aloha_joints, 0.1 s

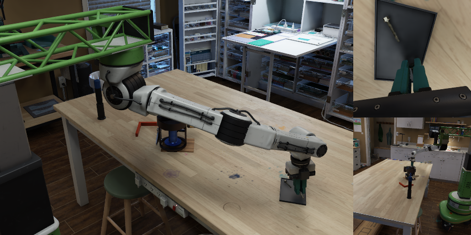R joints 73 80 -111 50 -87 62 -70, 774 -445 30, 7 -8 -99, 75 -65 11, 11. Torso joints 420. Base. Camera -337 -894 896, 64 63 -44, 69 -72 -2
[1.281, 1.392, -1.944, 0.878, -1.524, 1.074, -1.223, 0.12, 0.420, 0.000, 0.000, 0.000]

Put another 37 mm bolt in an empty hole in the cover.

[1.269, 1.387, -1.933, 0.846, -1.487, 1.140, -1.487, 0.09, 0.420, 0.000, 0.000, 0.000]
